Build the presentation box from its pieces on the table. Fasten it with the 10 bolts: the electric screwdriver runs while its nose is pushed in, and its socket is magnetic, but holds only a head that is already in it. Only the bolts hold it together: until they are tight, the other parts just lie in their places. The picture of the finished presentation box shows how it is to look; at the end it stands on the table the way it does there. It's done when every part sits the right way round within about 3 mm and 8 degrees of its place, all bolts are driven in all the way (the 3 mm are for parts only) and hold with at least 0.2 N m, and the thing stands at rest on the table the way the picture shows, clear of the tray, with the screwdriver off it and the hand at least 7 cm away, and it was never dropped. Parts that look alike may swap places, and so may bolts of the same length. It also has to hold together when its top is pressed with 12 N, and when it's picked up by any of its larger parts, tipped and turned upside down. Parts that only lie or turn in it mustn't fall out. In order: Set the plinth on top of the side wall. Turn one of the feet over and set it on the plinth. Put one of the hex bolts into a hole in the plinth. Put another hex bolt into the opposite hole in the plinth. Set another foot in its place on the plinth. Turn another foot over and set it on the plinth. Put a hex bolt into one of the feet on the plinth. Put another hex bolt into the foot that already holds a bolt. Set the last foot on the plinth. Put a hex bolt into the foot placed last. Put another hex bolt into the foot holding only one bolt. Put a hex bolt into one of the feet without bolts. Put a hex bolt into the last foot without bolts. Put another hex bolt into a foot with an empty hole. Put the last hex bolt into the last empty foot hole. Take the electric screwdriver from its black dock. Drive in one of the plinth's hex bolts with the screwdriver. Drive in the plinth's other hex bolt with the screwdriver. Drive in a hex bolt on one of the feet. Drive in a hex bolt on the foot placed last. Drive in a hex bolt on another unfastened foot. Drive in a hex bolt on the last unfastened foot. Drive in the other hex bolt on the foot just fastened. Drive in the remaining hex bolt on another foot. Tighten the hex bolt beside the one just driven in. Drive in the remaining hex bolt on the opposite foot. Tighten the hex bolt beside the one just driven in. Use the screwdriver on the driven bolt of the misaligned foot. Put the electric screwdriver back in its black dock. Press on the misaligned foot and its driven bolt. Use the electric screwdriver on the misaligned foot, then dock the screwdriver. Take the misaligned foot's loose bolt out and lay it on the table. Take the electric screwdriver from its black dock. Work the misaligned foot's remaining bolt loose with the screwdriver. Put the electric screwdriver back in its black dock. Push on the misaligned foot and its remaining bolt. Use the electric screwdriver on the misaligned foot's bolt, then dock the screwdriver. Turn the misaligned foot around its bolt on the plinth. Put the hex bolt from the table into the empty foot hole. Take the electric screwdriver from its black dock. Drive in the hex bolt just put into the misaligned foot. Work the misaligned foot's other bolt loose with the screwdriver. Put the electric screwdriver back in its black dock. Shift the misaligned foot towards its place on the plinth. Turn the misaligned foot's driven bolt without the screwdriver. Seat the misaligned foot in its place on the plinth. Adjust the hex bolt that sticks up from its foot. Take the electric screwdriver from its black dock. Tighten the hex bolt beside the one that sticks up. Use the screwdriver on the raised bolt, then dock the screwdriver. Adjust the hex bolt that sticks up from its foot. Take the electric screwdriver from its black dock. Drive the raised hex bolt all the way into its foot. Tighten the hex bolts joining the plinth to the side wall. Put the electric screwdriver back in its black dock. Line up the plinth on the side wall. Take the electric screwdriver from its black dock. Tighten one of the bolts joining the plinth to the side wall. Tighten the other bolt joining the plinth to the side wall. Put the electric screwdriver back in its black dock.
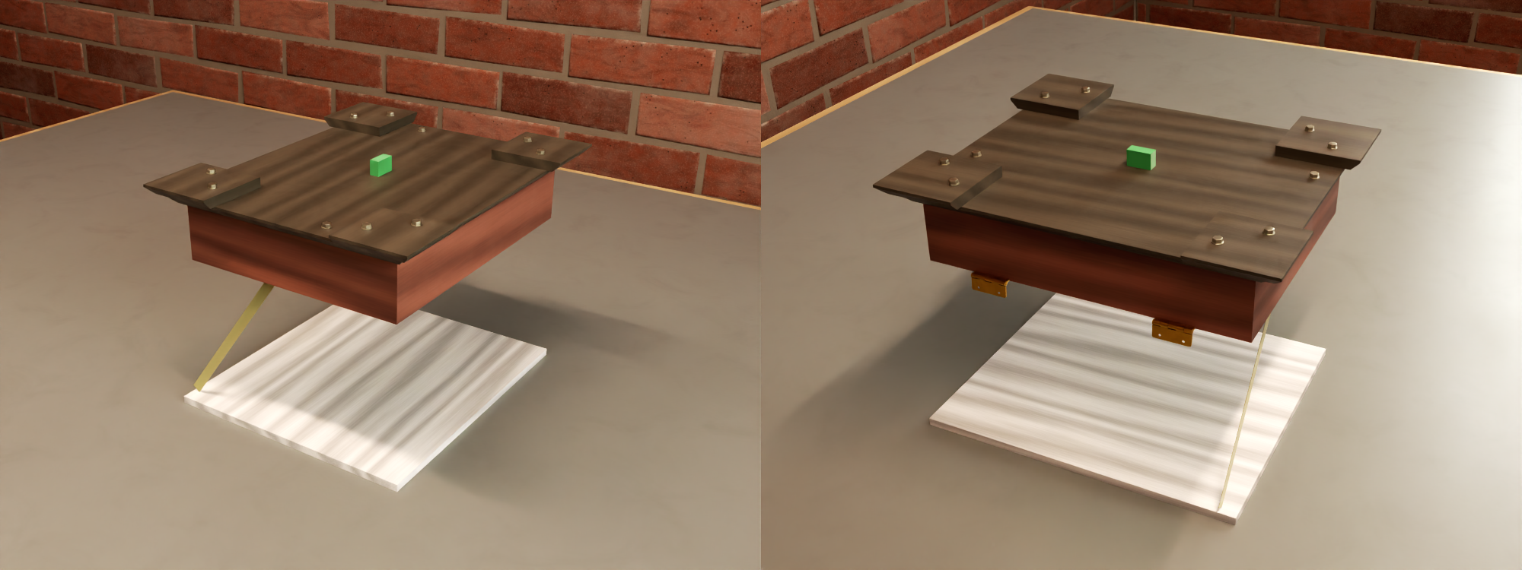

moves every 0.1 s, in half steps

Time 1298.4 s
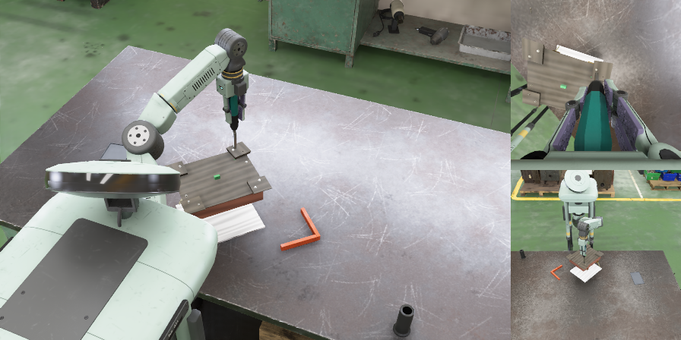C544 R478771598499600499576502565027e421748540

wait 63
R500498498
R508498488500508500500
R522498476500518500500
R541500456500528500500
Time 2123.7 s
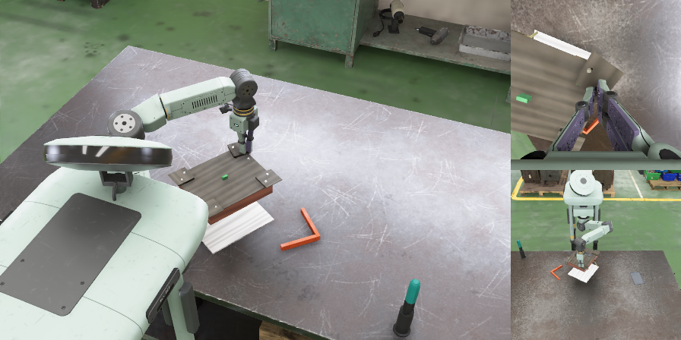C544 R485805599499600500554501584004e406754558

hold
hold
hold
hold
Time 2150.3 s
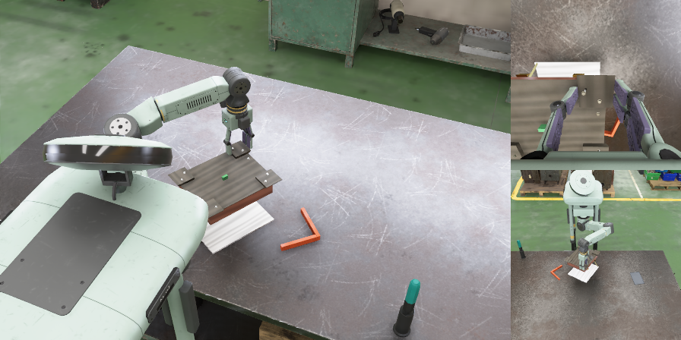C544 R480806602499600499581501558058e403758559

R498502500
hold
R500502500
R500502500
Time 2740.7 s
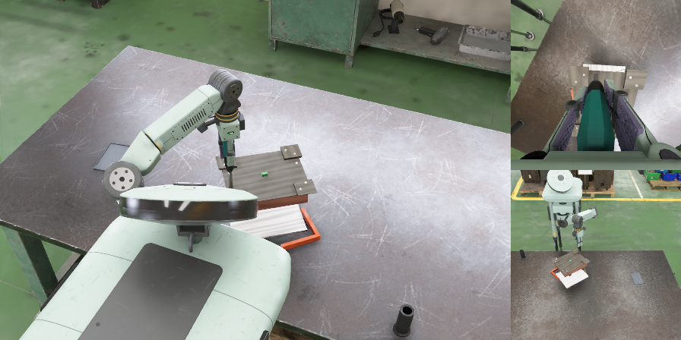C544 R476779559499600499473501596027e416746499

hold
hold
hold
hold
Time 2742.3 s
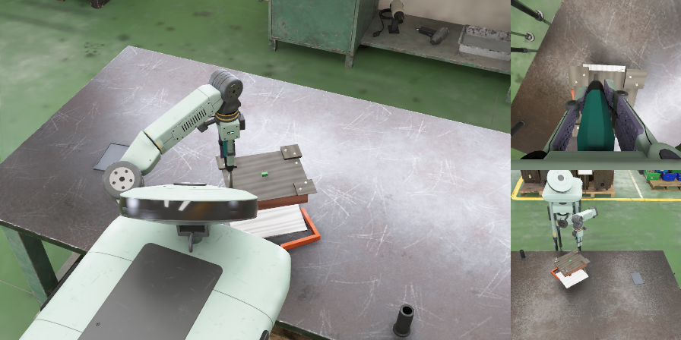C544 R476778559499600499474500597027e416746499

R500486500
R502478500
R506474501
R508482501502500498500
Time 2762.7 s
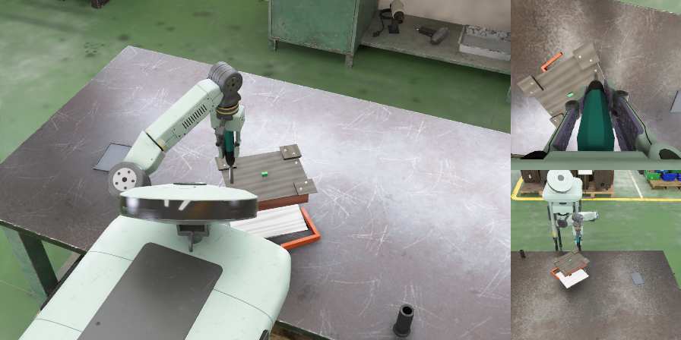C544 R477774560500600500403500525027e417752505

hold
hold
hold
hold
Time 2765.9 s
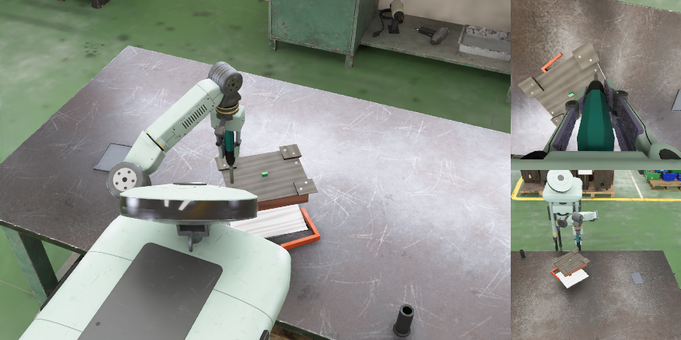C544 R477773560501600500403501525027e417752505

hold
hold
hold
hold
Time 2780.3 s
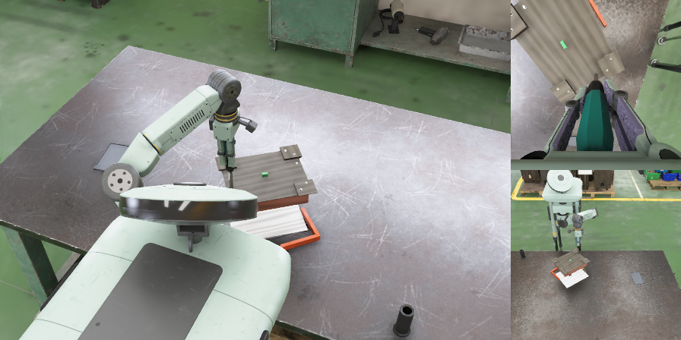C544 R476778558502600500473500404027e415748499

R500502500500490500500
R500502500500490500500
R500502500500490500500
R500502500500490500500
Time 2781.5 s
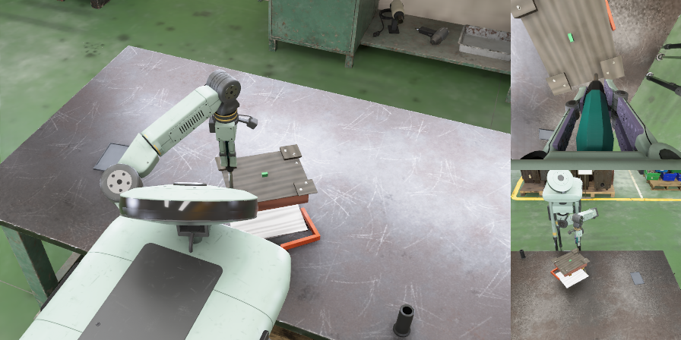C544 R476778558502600500495500400027e414748499

R500502500500490500500
R500502500500490500500
R500502500500490500500
R500502502500490500500
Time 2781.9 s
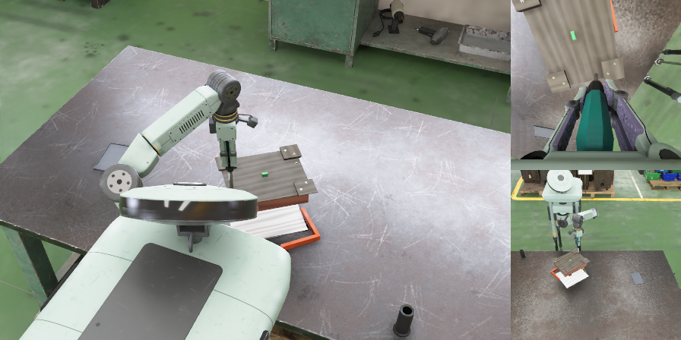C544 R476778558502600500502500400027e414748499

R500502502500490500500
R500502500500490500500
R500502500500488500500
R500502500500488500500
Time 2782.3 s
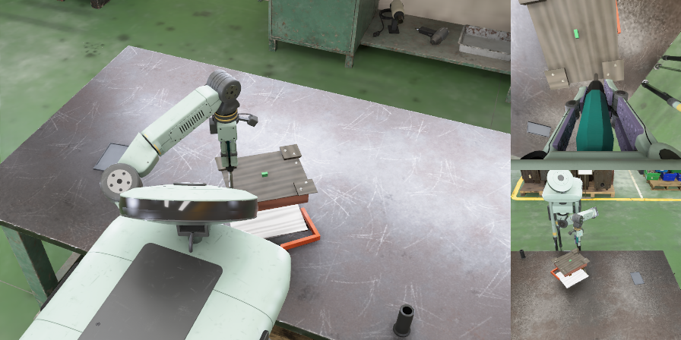C544 R476778558502600501510500400027e415747499

R500502500500490500500
R500502500500490500500
R500502500500490500500
R500502500500490500500
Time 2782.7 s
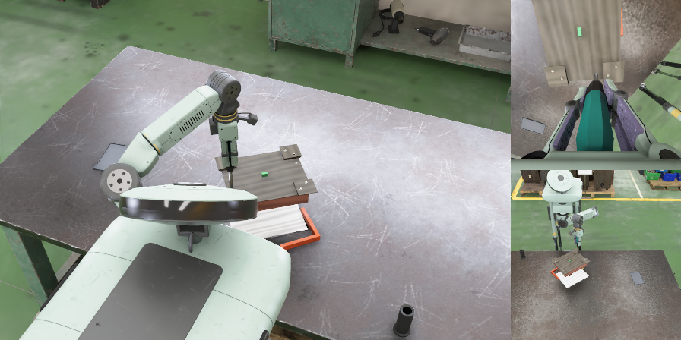C544 R476778558502600501517500401027e415747498

R500502500500490500500
R500502500500490500500e499506504
R500502500498490500500
R502502500498490500500e498516513
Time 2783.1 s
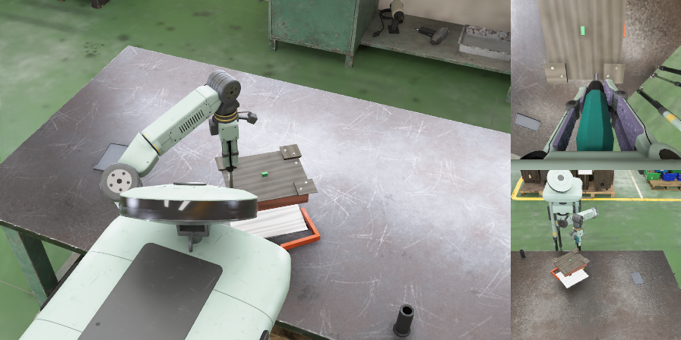C544 R476778558502600501523500403027e414747498

R502502500500490500500
R502502500500490500500
R500502500500490498500
R500502500500488498500
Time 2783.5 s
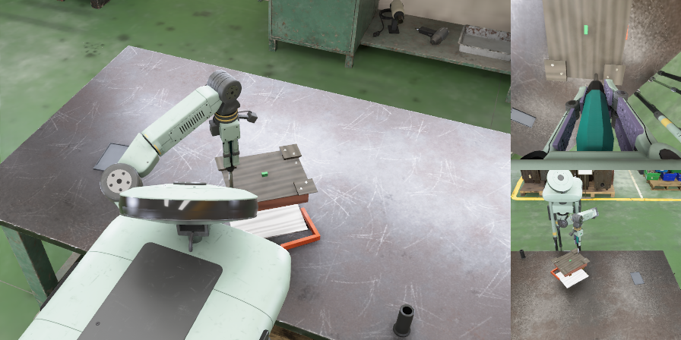C544 R476778558501600501531500405027e414748499

R500502500500490498500
R500502500500490500500
R500502500500492500500
hold
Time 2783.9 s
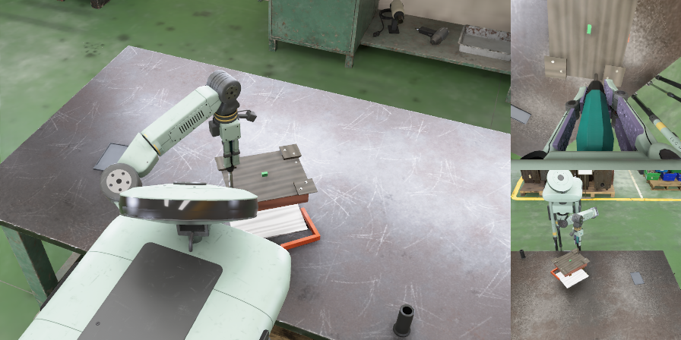C544 R476778558501600501537500407027e414747499

hold
hold
hold
hold
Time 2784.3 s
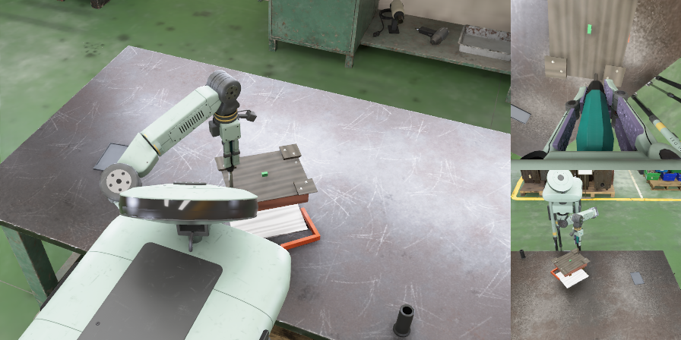C544 R476778558502600501537500407027e414747499

hold
hold
hold
hold
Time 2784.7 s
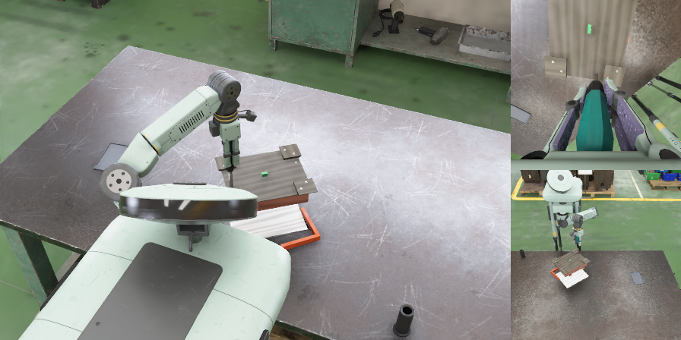C544 R476778558502600501537500407026e414747499

hold
hold
hold
hold
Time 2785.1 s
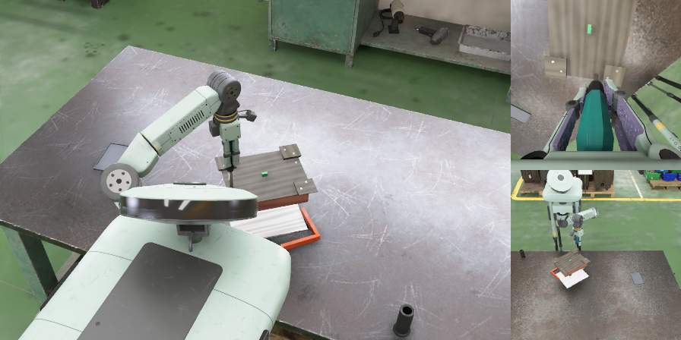C544 R476778558502600501537500407027e414747499

hold
hold
hold
hold
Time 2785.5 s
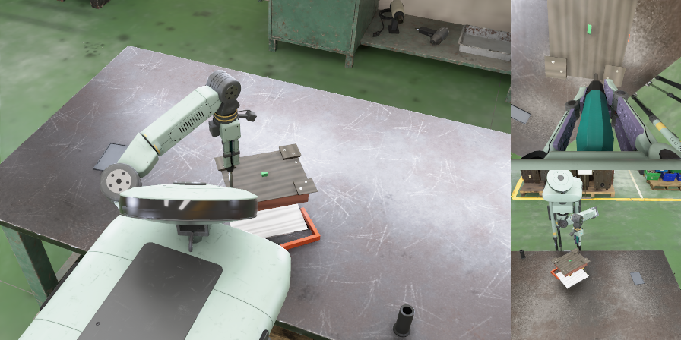C544 R476778558502600501537500407027e414747499

hold
hold
hold
hold
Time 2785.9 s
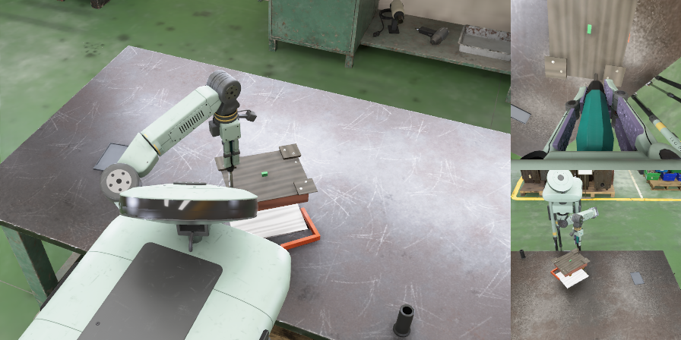C544 R476778558502600501537500407027e414747499

hold
hold
hold
hold
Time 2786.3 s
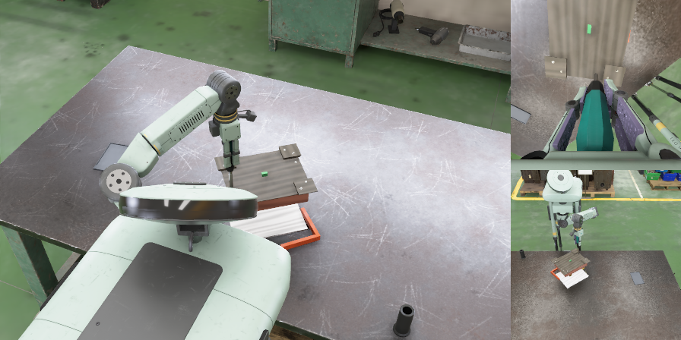C544 R476778558501600501537500407027e414747498

hold
hold
hold
hold
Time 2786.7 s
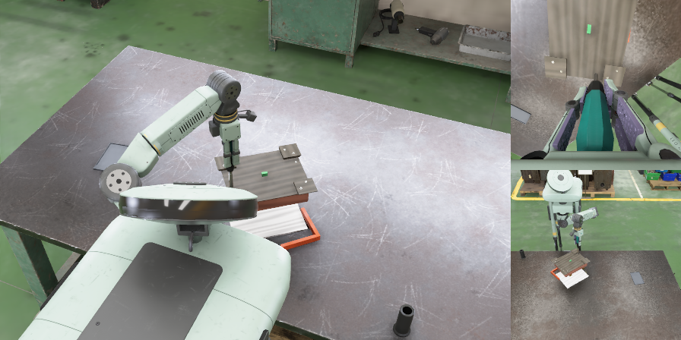C544 R476778558502600501537501407027e414747498

hold
hold
hold
hold
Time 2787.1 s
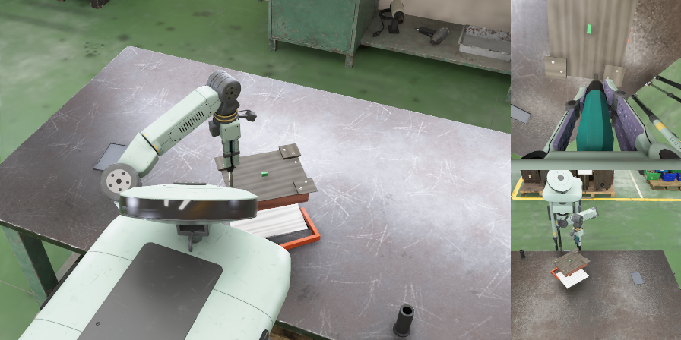C544 R476778558501600501537500407027e414747499

hold
hold
R500502500498496500500
R500502500498492500500
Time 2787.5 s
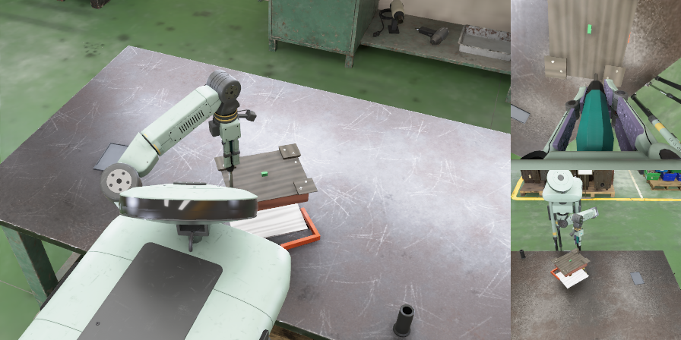C544 R476778558502600501539500408027e414747499

R500502500500488500500
R500502500500488500500
R500502500500490500500
R500502500500490500500
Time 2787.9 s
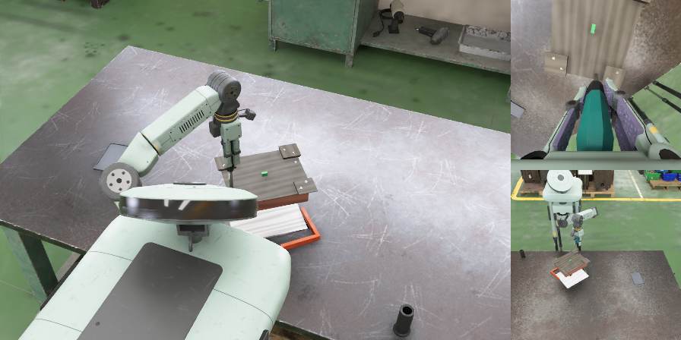C544 R476778558501600501545500411027e414746498

R500502500500490500500
R500502500500490500500
R500502500500490500500e501510506
R500502500500488500500
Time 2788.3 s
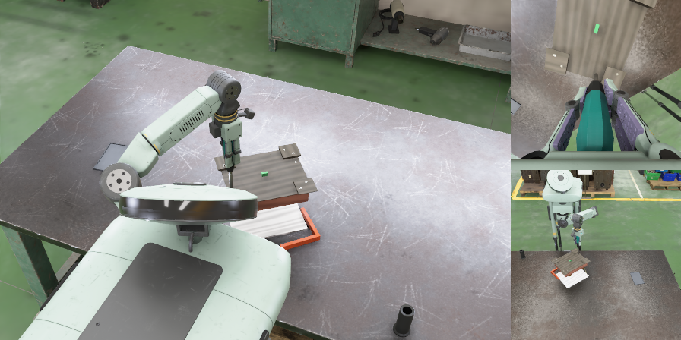C544 R476778558501600501552500415027e414746498

R500502500498488500500e498518513
R500500500500490500500
R500502500500490500500
R500500500500490500500
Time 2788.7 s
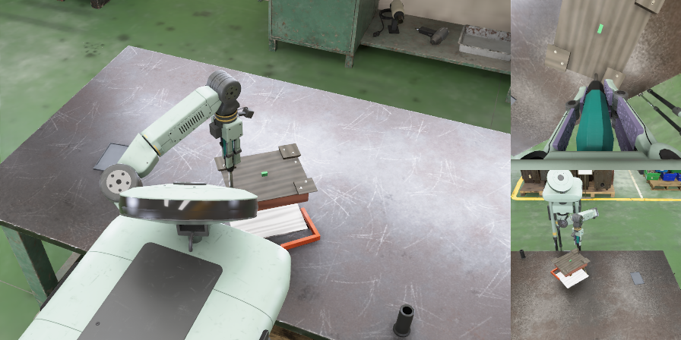C544 R476778558501600501559500419027e414748499

R500502500498490500500
R500502500500490500500
R500502500500490500500
R500502500500490500500
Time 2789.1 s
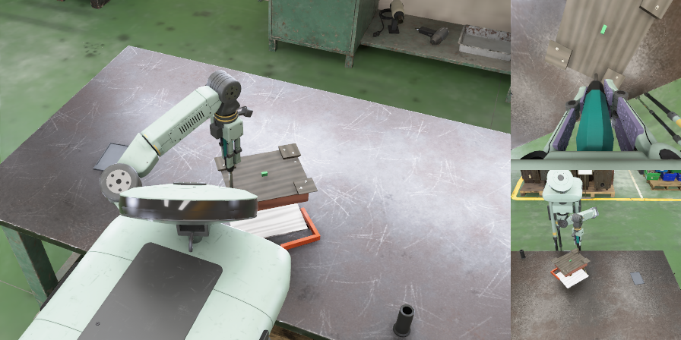C544 R476778558501600501565500424027e414747499

R500502502498490500500
R500502500500488500500
R500502500500488500500
R500502500500490500500
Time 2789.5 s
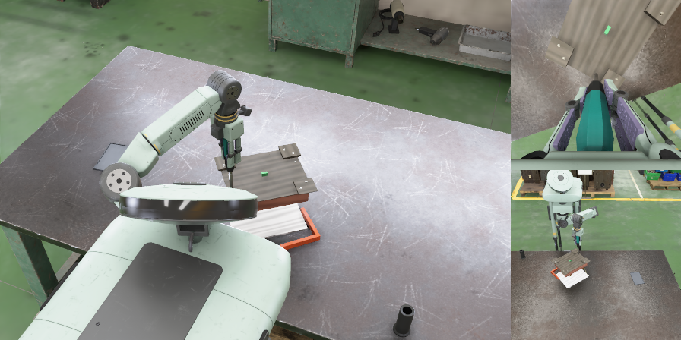C544 R476778558501600501570500429027e414747498

R500502502500490498500
R500502500500490500500
R500502500500490500500
R500502500500490500500e500504502
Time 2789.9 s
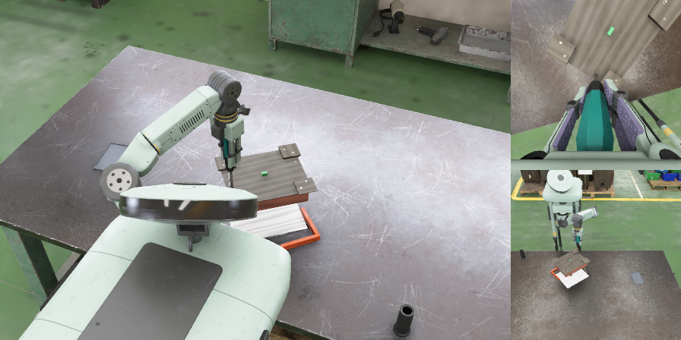C544 R476778558501600501575500434027e415746498

R500502500500490500500
R500502500500490500500e499514508
R500500500500490500500
R500502502500490500500
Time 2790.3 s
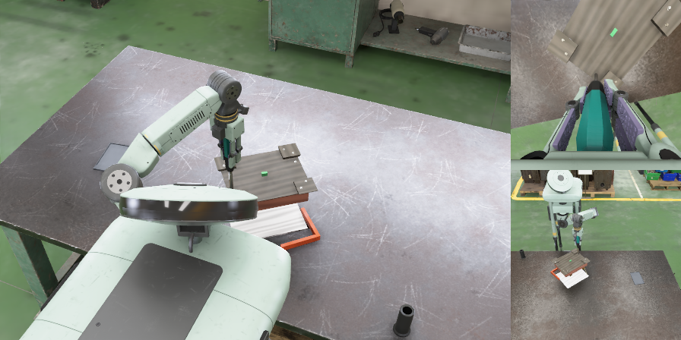C544 R476778558501600501580500440027e414748499

R500502502500488500500e499506504
R500502500500488500500
R500502500500490500500
R500502500500490500500
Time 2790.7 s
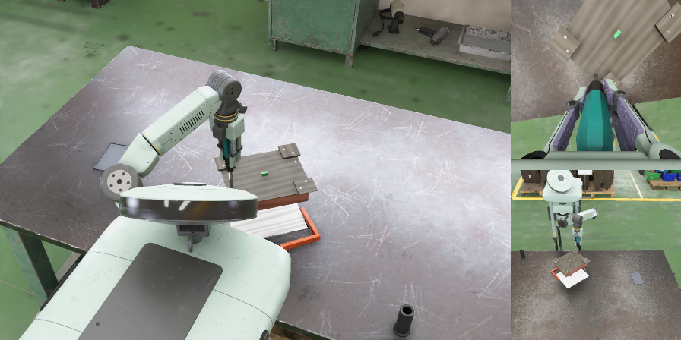C544 R476778558501600501584500446027e414748499

R500502500500490500500
R500502500500490500500
R500502500500490500500
R500502500500488500500
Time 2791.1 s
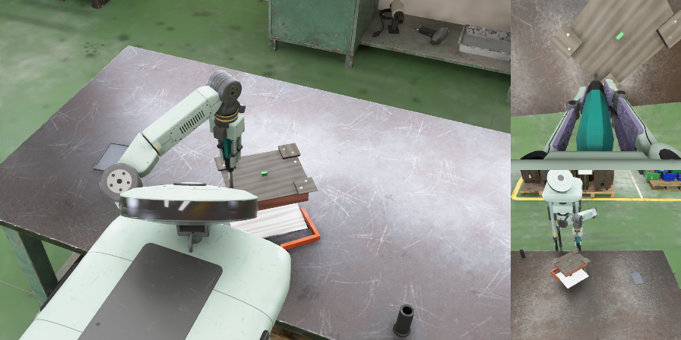C544 R476778558501600501588500453027e415747498

R500502500500488500500
R500502500500490500500
R500502500500490500500
R500502500500490498500
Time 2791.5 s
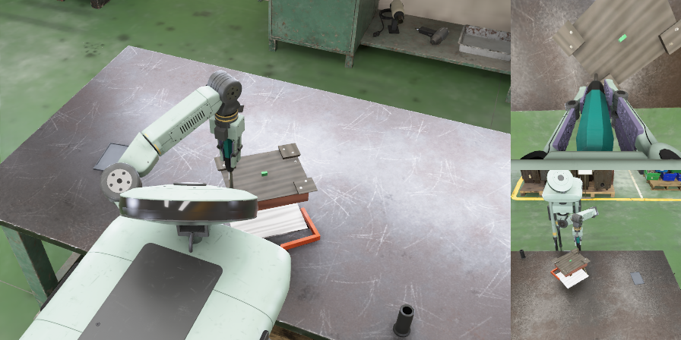C544 R476778558501600502591500459027e415746498

R500502502500490500500
R500502502500490500500
R500502502500490500500
R500502500500490500500e496506503
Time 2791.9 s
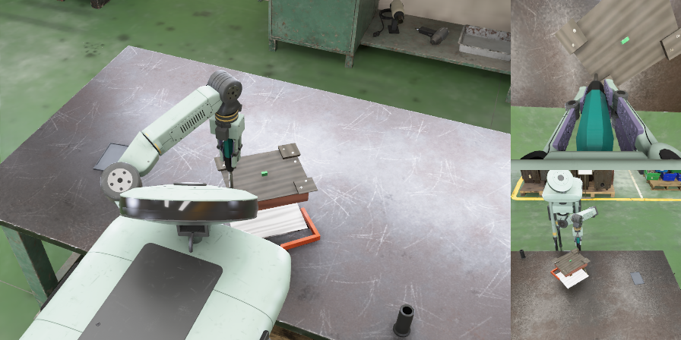C544 R476778558500600501594500465027e415745498

R500502500500490500500
R500502500500490498500e497514509
R500502500500490498500e498518511
R500502500500488500500e498518511
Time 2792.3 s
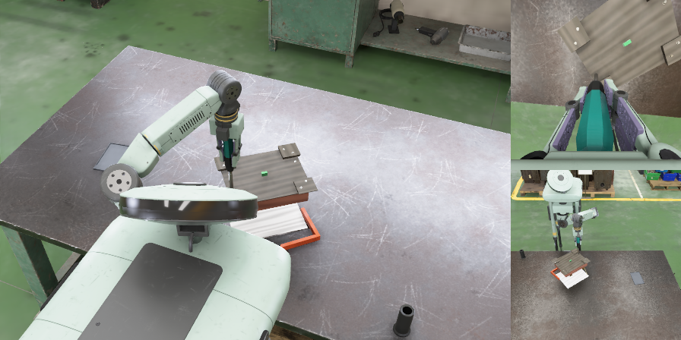C544 R476778558501600501596500473027e414748499

R502502500500488500500
R502502500500490500500
R500502500500490500500
R500502500500490500500
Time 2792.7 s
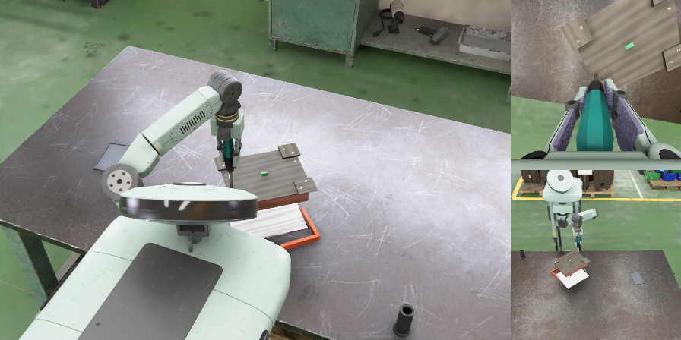C544 R476778558500600501598500481027e415748499

R500502500500490498500
R500502502500490498500
hold
R502502502500498500500
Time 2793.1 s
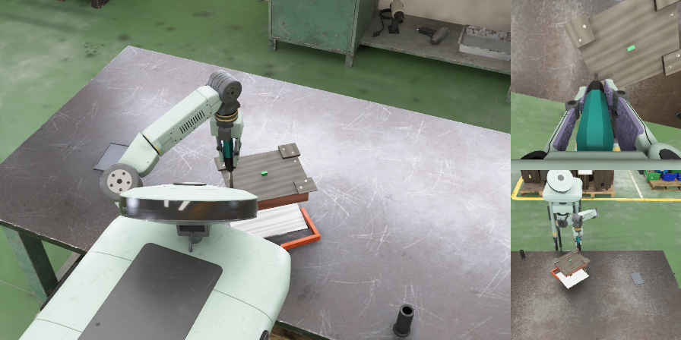C544 R476778558501600501599500486027e415748499

hold
hold
R500502500
hold
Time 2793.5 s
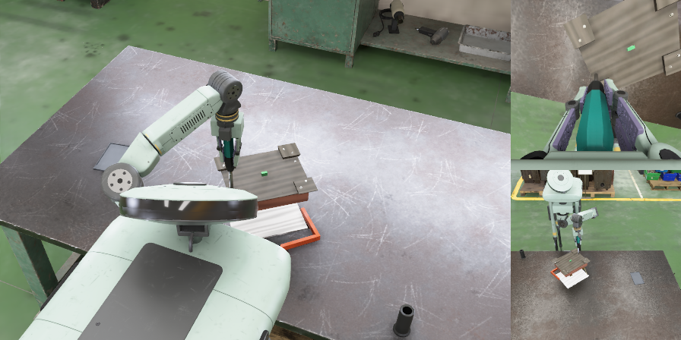C544 R476778558500600501599500486027e415748499

hold
hold
hold
hold
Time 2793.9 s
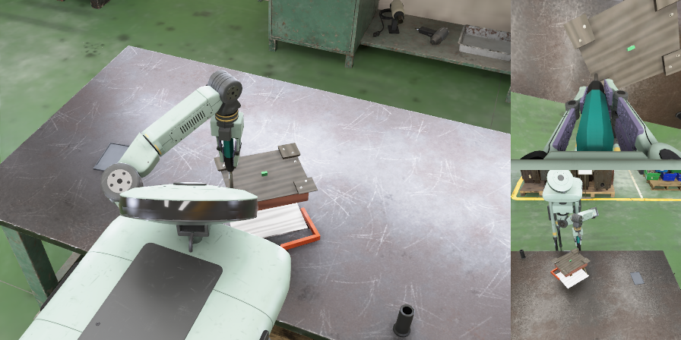C544 R476778558500600501599500486027e415748499

hold
hold
hold
hold
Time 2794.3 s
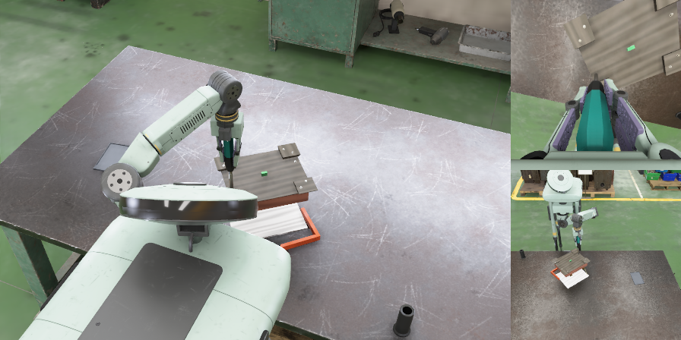C544 R476778558500600501599500486027e415748499

hold
hold
hold
hold
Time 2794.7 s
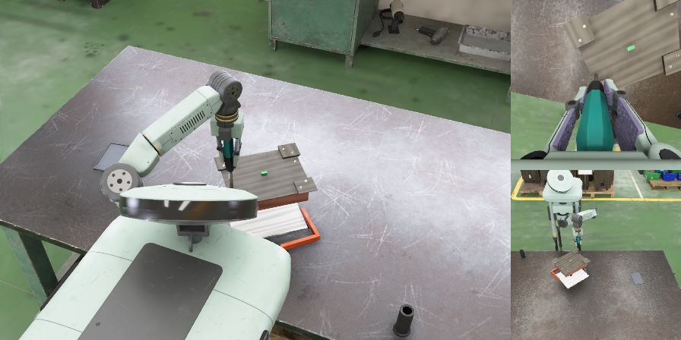C544 R476778558500600501599500486027e415748499

hold
hold
hold
hold
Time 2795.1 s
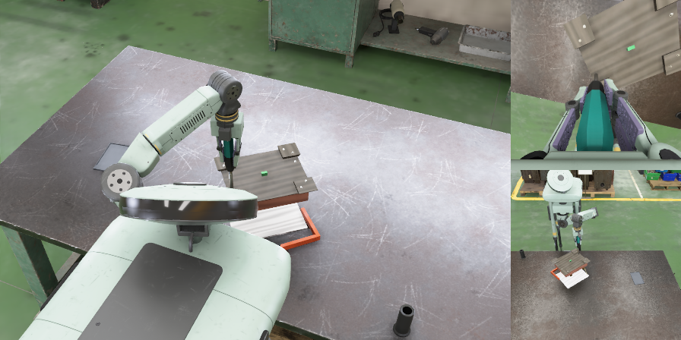C544 R476778558500600501599500486027e415748499

hold
hold
hold
hold
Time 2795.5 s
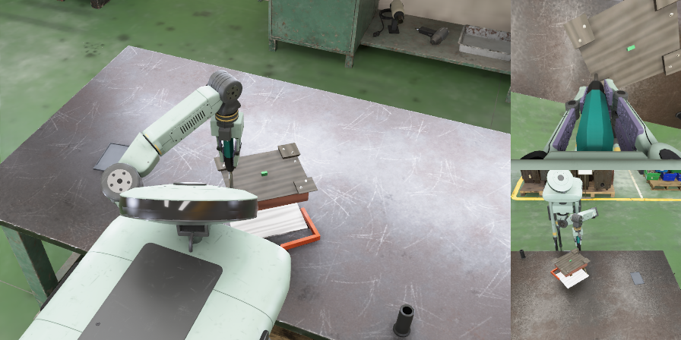C544 R476778558500600501599500486027e415748499

hold
hold
hold
hold
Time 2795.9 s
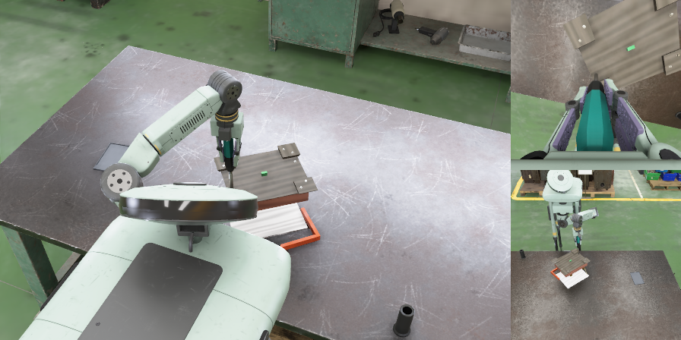C544 R476778558500600501599500486027e415748499

hold
hold
hold
hold
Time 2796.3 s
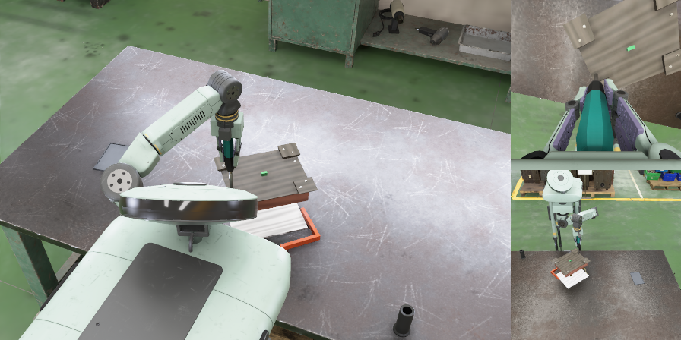C544 R476778558500600501599500486027e415748499

hold
R500502500500498500500
R500502500500494500500
R500502500500490500500
